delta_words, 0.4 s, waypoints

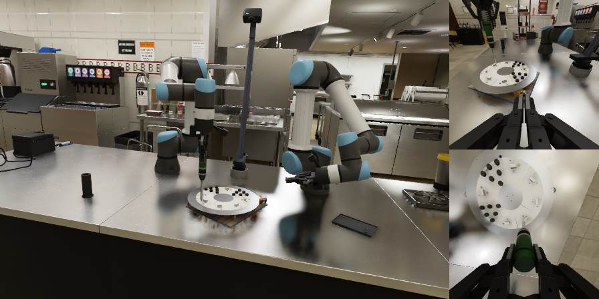R -73 293 1040, -1 100 -1, -2 -1 -100, 30. L 307 395 1088, -91 30 30, 32 0 95, 2. Camera 532, 1 25 97, 100 -5 0

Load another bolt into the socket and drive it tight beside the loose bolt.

R left 2 away 1 tipaway 0 close 30 L left 1 close 2
